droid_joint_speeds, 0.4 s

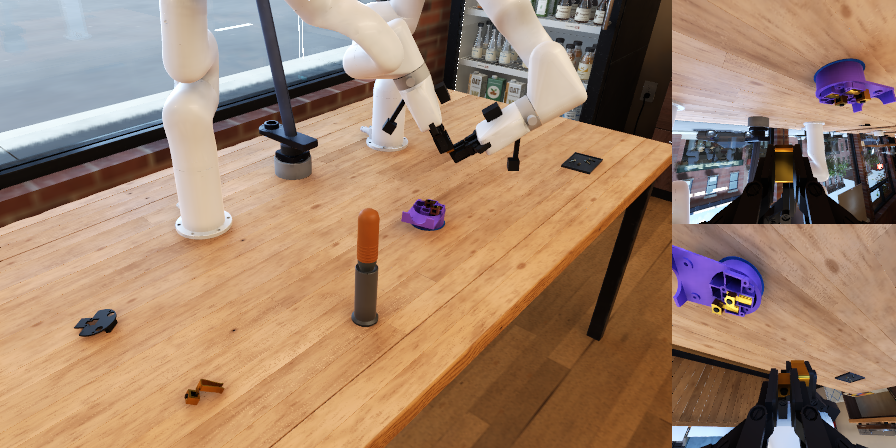R joints 45 5 8 132 -31 18 -135, 388 106 171, 40 28 -87, -59 81 -1, 12. L joints 25 25 -21 109 39 97 24, 416 149 142, -66 -47 -58, 58 -81 1, 17. Camera 1011 -902 645, -59 62 -51, 73 69 0

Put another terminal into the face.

[0.00, 0.00, 0.00, 0.00, 0.00, 0.00, 0.00, 1.00, 0.00, 0.00, 0.00, 0.00, 0.00, 0.00, 0.00, 0.63]
